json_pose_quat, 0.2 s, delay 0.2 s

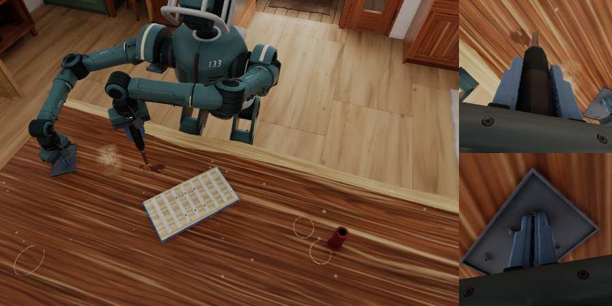R 473 -460 16, 0 0 -100, 100 -4 0, 2. L 428 -99 270, 0 0 -100, 64 -77 0, 28. Base. Camera 978 407 1072, -57 -20 -80, -32 95 -1
{"right": {"position": [0.473, -0.460, 0.016], "rotation": [0.001, -0.722, -0.692, 0.001], "gripper": 0.002}, "left": {"position": [0.428, -0.099, 0.270], "rotation": [0.001, -0.940, -0.342, -0.003], "gripper": 0.028}, "base": [0.000, 0.000, 0.000]}

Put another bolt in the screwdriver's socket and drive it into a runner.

{"right": {"position": [0.469, -0.414, 0.056], "rotation": [0.032, -0.724, -0.687, -0.048], "gripper": 0.000}, "left": {"position": [0.428, -0.099, 0.271], "gripper": 0.000}}
